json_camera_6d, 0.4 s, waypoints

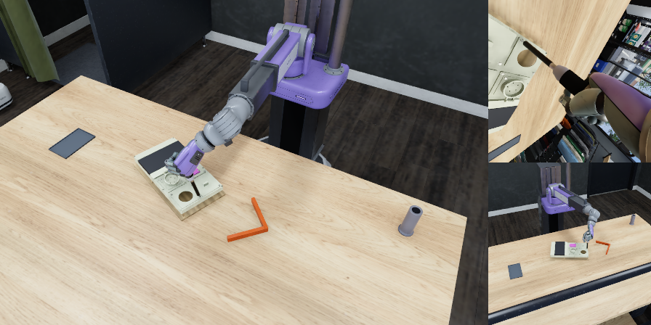R -225 7 1159, -83 1 55, -18 94 -28, 0, tips 36 65 102, 19 31 74, 5 29 74, -8 26 70, -19 28 65. Base. Camera 1021, 1 -71 -71
{"arm": {"position": [-0.225, 0.007, 1.159], "rotation": [0.525, 0.335, 0.783, -0.177, 0.942, -0.285], "gripper": 0.000, "thumb": [0.036, 0.065, 0.102], "index": [0.019, 0.031, 0.074], "middle": [0.005, 0.029, 0.074], "ring": [-0.008, 0.026, 0.070], "little": [-0.019, 0.028, 0.065]}, "base": [0.000, 0.000, 0.000]}

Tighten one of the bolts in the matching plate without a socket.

{"arm": {"position": [-0.226, 0.010, 1.160], "rotation": [0.530, 0.330, 0.781, -0.174, 0.944, -0.280], "gripper": 0.000, "thumb": [0.034, 0.069, 0.100], "index": [0.019, 0.031, 0.051], "middle": [0.005, 0.029, 0.074], "ring": [-0.008, 0.026, 0.068], "little": [-0.017, 0.029, 0.064]}, "base": [0.000, 0.000, 0.000]}
